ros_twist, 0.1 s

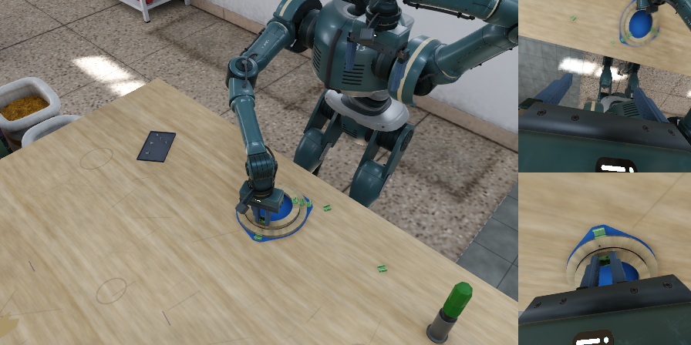R 521 79 801, 0 0 -100, 38 -92 0, 19. L 285 207 1216, 0 0 -100, 0 -100 0, 110. Base. Camera 1043 619 1759, -48 -51 -72, -70 71 -3

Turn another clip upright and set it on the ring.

right_twist: {linear: {x: 0.002, y: -0.002, z: -0.013}, angular: {x: 0.00, y: 0.00, z: 0.00}}
right_gripper: {position: 0.000}
left_twist: {linear: {x: 0.000, y: 0.000, z: 0.000}, angular: {x: 0.00, y: 0.00, z: 0.00}}
left_gripper: {position: 0.110}
cmd_vel: {linear: {x: 0.000, y: 0.000}, angular: {z: 0.00}}
